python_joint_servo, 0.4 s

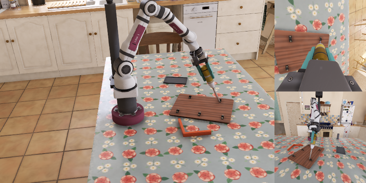R joints -18 24 112 -39 30 -30, 446 89 153, 42 -10 -90, 83 -36 42, 36. Camera 45 -1306 819, 1 89 -46, 100 -4 -7
arm.servo_j([-0.318, 0.412, 1.960, -0.687, 0.520, -0.527])
arm.gripper.move(0.036)

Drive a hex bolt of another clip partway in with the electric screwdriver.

arm.servo_j([-0.279, 0.392, 1.917, -0.580, 0.590, -0.704])
arm.gripper.move(0.026)
